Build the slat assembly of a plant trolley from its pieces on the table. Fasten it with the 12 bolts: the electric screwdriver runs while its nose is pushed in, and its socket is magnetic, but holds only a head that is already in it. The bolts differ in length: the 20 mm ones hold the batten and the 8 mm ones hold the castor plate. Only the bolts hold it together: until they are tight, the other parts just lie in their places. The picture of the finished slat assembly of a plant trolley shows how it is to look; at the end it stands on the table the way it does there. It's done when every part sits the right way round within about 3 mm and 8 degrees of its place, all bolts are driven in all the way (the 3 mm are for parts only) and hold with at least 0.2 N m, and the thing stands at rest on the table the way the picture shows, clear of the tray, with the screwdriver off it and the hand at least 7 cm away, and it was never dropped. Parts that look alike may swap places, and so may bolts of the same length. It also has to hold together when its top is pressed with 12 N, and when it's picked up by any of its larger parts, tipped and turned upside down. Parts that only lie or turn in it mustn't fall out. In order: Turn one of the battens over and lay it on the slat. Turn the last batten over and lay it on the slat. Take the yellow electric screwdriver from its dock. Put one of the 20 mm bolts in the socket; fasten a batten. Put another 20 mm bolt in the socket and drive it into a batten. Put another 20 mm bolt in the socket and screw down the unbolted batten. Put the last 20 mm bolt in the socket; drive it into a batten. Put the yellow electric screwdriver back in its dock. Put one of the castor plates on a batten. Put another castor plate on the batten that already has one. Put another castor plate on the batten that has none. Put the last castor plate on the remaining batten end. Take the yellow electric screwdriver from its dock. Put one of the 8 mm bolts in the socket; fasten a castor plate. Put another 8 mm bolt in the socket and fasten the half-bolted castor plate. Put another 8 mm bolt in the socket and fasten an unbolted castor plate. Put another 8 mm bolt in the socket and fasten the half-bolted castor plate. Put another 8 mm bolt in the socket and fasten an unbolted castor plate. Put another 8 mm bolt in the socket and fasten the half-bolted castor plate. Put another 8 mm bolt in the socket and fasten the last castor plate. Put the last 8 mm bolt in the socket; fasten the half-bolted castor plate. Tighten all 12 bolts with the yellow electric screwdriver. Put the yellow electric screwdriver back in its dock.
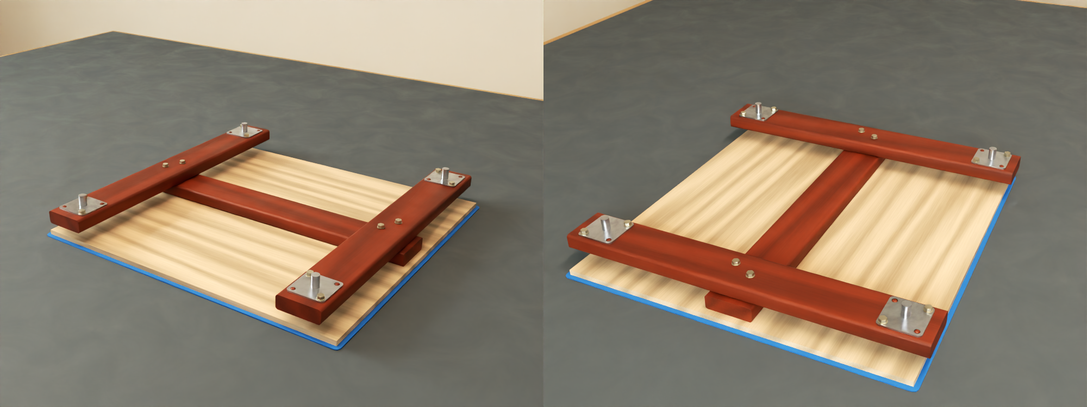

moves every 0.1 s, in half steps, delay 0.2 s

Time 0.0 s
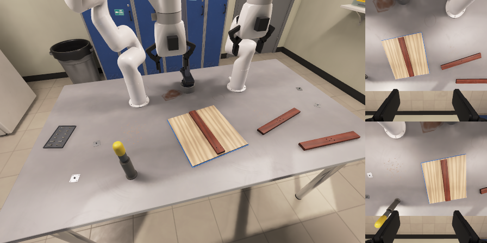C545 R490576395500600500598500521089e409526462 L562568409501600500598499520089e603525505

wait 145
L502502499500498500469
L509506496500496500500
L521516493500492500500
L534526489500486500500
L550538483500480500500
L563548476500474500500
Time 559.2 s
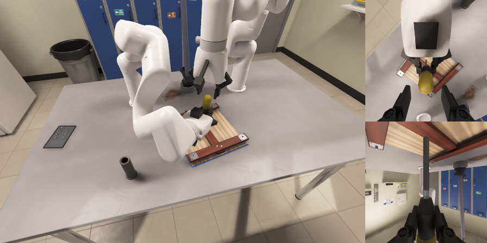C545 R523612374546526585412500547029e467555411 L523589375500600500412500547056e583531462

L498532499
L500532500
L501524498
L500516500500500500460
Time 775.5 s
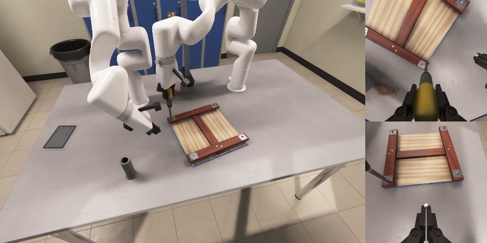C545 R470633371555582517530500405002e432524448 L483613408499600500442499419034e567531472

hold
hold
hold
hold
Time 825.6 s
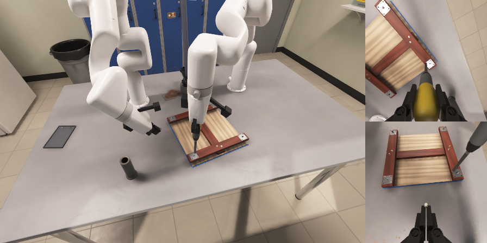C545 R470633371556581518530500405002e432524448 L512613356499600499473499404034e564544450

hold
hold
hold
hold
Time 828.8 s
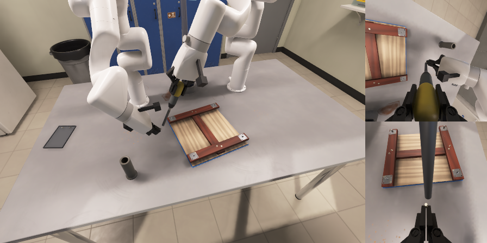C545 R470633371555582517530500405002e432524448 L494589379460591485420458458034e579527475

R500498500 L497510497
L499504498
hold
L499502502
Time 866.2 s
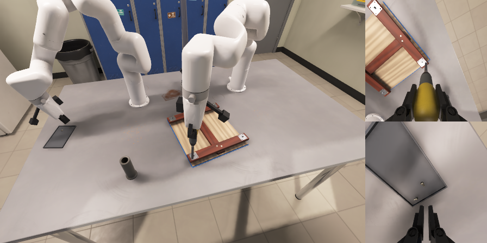C545 R343652408511598514420500561008e413529436 L509611348500600499473499404034e561554442

R493504488499474502500 L500504500
R490506485500464500500
R486508484498460499500
R486512482498458499500 L498500499
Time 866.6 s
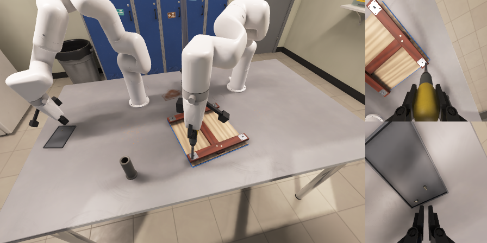C545 R342653406509599515413500548008e413529436 L509611348500600499473499404034e561554442

R487516488500466500500
R491516487500474500500
R495516495500484500500 L501500498
R497514497 L502500499
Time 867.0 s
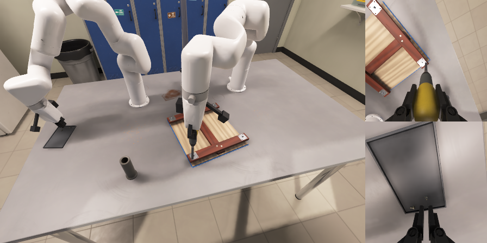C545 R339656403505599516402501522008e411531432 L508611348500600499473499404034e561554441

R500514500500498500500
R500510500 L501500502
R499506502
R500506500 L499502502
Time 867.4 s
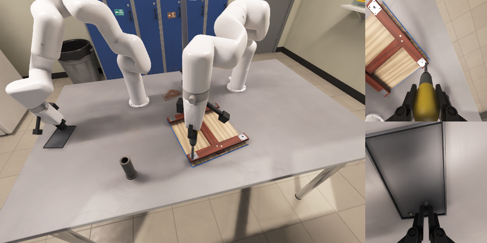C545 R339659402504599517401501517008e410532430 L509611348499600499473499404034e562554441

hold
L500506500
L500512500
L499516502
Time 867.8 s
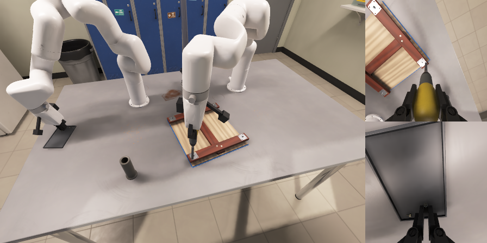C545 R339659402504599516401501517008e409533429 L509611348500600498473498404034e562554442

L501518502
L501518502
hold
hold
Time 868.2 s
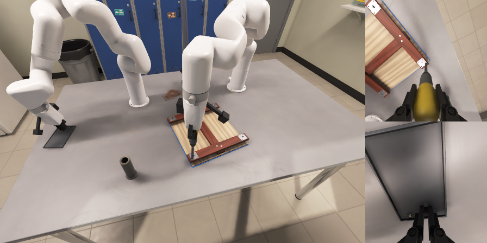C545 R339659402504599516401501517008e409533429 L509612348499600498473498404034e562553442

hold
L500516500502500499500
hold
L501518502
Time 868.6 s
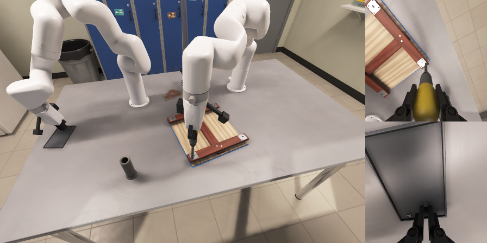C545 R339659402504599516401501517008e409533429 L509612348499600498473498404034e562553442

hold
hold
hold
hold
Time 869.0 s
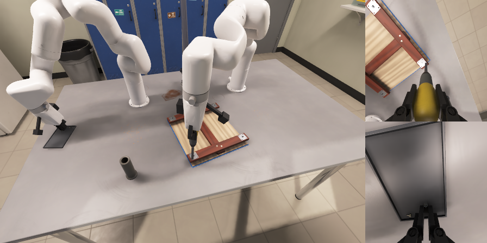C545 R339659402504599516401501517008e409533429 L509613348500600498473498404034e562553442

hold
hold
hold
hold
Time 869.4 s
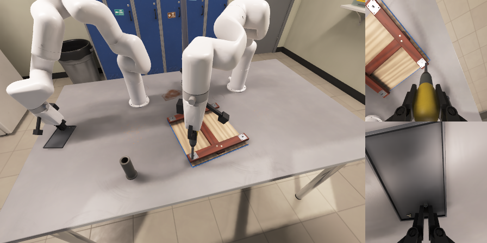C545 R339659402504599516401501517008e409533429 L509613348500600498473498404034e562553442

hold
L501516502
hold
hold
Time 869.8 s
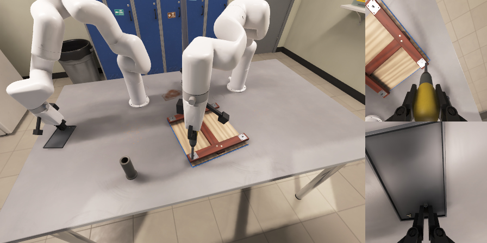C545 R339659402504599516401501517008e409533429 L509613348500600498473498404034e562553442

hold
hold
hold
hold
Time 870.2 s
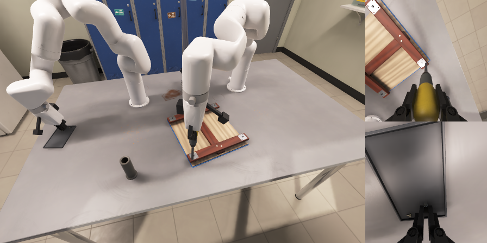C545 R339659402504599516401501517008e409533429 L509613348500600498473498404034e562553442

hold
hold
hold
hold
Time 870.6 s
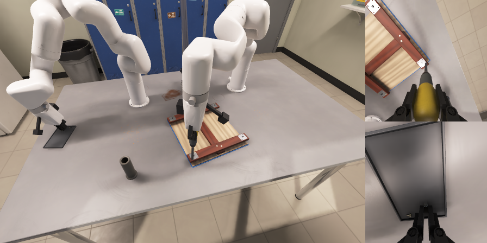C545 R339659402504599516401501517008e409533429 L509613348499600498473498404034e562553442

hold
hold
hold
hold
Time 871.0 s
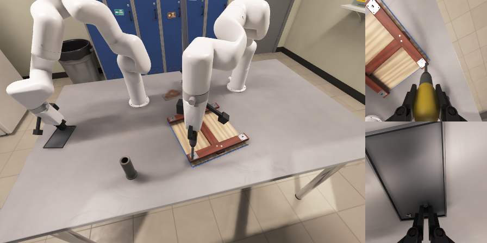C545 R339659402504599516401501517008e409533429 L509613348500600498473498404034e562553442

hold
hold
hold
hold
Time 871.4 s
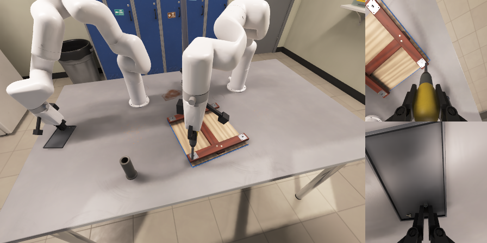C545 R339659402504599516401501517008e409533429 L509613348500600498473498404034e562553442

hold
hold
hold
hold
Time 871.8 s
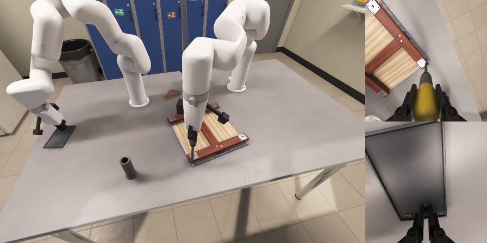C545 R339659402504599516401501517008e409533429 L509613348500600498473498404034e562553442

hold
hold
hold
hold
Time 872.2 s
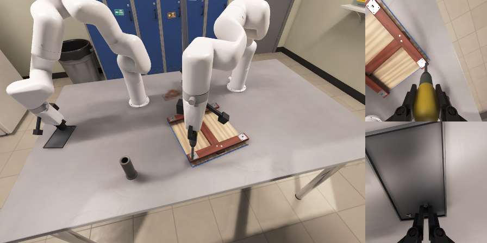C545 R339659402504599516401501517008e409533429 L509613348500600498473498404034e562553442

hold
hold
hold
hold
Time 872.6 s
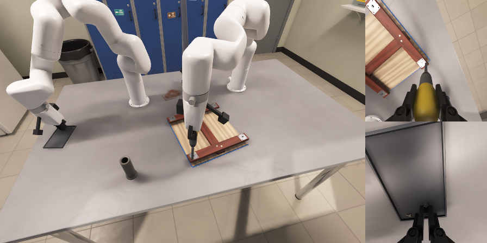C545 R339659402504599516401501517008e409533429 L509613348500600498473498404034e562553442

hold
hold
hold
hold
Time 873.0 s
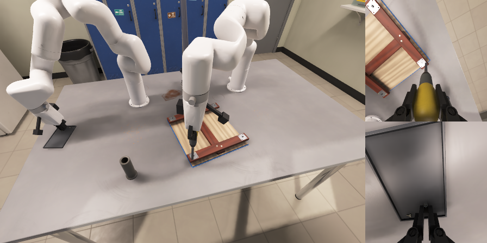C545 R339659402504599516401501517008e409533429 L509613348500600498473498404034e562553442

hold
hold
hold
hold
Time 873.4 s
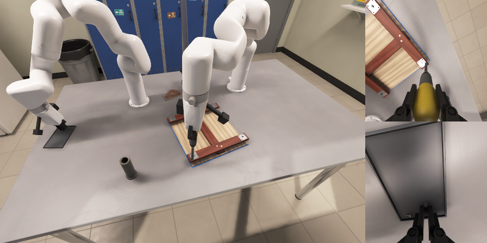C545 R339659402504599516401501517008e409533429 L509613348500600498473498404034e562553442

hold
hold
hold
hold
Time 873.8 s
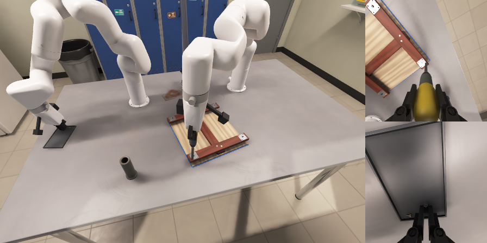C545 R339659402504599516401501517008e409533429 L509613348500600498473498404034e562553442

hold
hold
hold
hold
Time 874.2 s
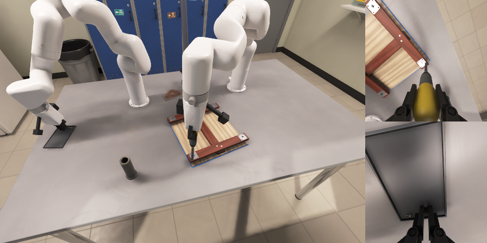C545 R339659402504599516401501517008e409533429 L509613348500600498473498404034e562553442

hold
hold
hold
hold
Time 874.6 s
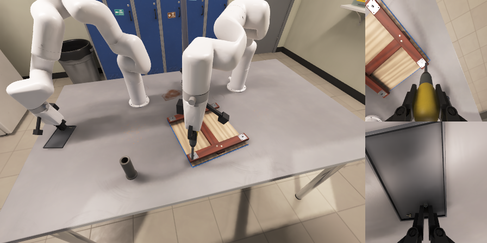C545 R339659402504599516401501517008e409533429 L509613348500600498473498404034e562553442

hold
hold
hold
hold
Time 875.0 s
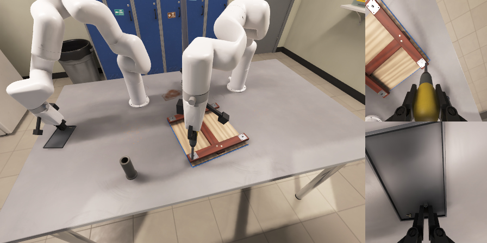C545 R339659402504599516401501517008e409533429 L509613348500600498473498404034e562553442

hold
hold
hold
hold
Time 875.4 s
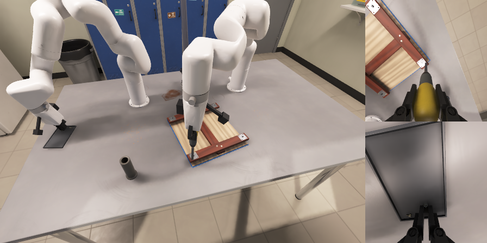C545 R339659402504599516401501517008e409533429 L509613348500600498473498404034e562553442

hold
hold
hold
hold
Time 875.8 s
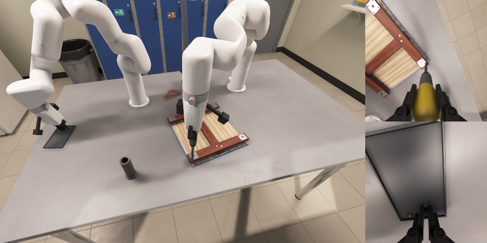C545 R339659402504599516401501517008e409533429 L509613348500600498473498404034e562553442

hold
hold
hold
hold
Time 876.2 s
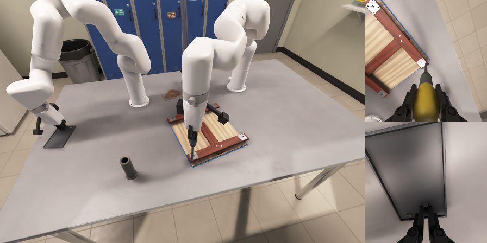C545 R339659402504599516401501517008e409533429 L509613348500600498473498404034e562553442

hold
hold
hold
hold
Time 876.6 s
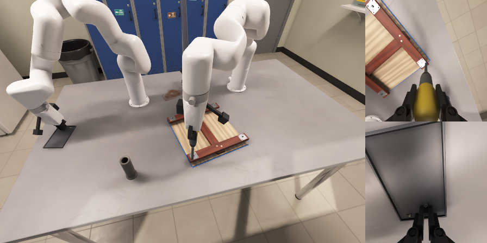C545 R339659402504599516401501517008e409533429 L509613348500600498473498404034e562553442

hold
hold
hold
hold
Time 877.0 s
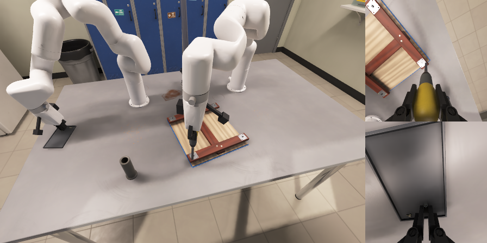C545 R339659402504599516401501517008e409533429 L509613348500600498473498404034e562553442

hold
R500502500502500501495
hold
R500502500500500500500 L501512502
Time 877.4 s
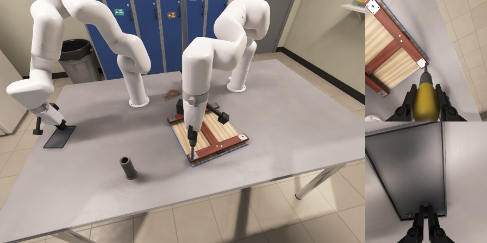C545 R339659402504599516401501517008e409533429 L509613348500600498473498404034e562553442

L499508502
R502502501 L499504502
L501496502
L501486502
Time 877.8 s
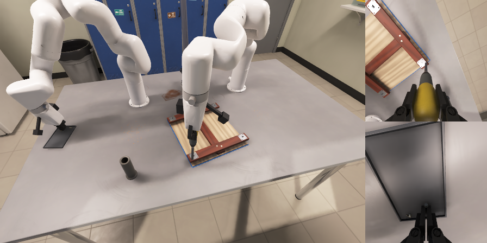C545 R338659402503599517401501517002e409533429 L509613348500600498473498404034e562554442

L504472507
L505452512
L505442512
L505454512
